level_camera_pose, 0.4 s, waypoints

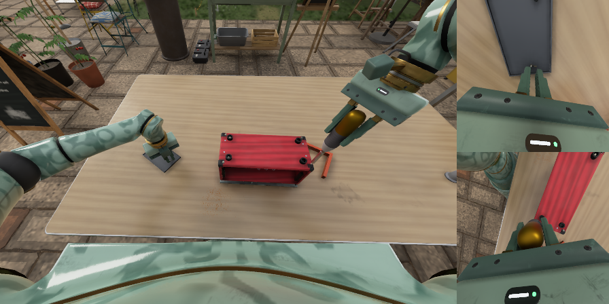R 254 272 224, -30 94 -17, -49 0 87, 34. L -248 557 328, 0 100 0, 83 0 56, 11. Base. Head 0 57. Camera 591, 0 84 54, 100 0 0
R563568306470594483451500587034 L438639332500600500583500556011 B500500500 E500500

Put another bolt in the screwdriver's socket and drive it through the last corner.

R564571306470594483451500587024
